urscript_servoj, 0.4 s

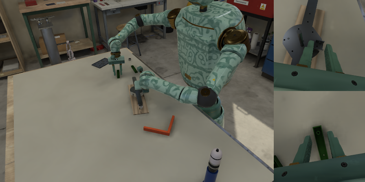R joints 75 70 -83 98 -112 74 -65, 484 -364 27, 8 24 -97, 94 -35 -1, 35. L joints 69 25 -74 93 -104 73 -73, 450 -40 78, -23 -68 -70, -95 32 0, 25. Torso joints 255. Base. Camera 910 883 779, -34 -75 -57, -89 44 -5
servoj([1.3020, 1.2138, -1.4429, 1.7093, -1.9508, 1.2966, -1.1280]) # right
rq_move(174) # right
servoj([1.2113, 0.4343, -1.2892, 1.6282, -1.8210, 1.2774, -1.2800]) # left
rq_move(197) # left
set_torso([0.255])
set_base([0.000, 0.000, 0.0000])

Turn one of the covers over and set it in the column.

servoj([1.2871, 1.1993, -1.4458, 1.6995, -1.9556, 1.2772, -1.1166]) # right
servoj([1.2453, 0.4585, -1.2740, 1.6559, -1.8022, 1.3092, -1.2731]) # left
